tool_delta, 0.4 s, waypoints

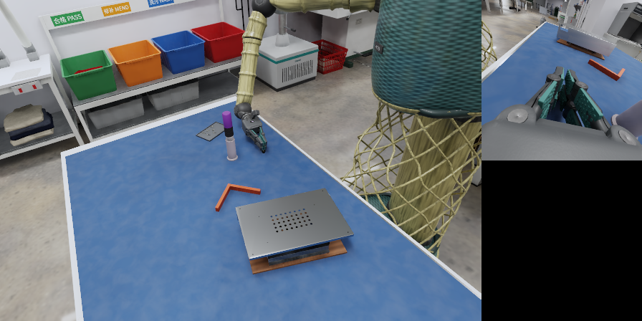R 23 788 1116, 35 24 -91, -93 0 -36, 6. Base. Camera 831, -6 61 79, 100 9 0

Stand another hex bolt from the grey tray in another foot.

R500500500500500500518 B500500500
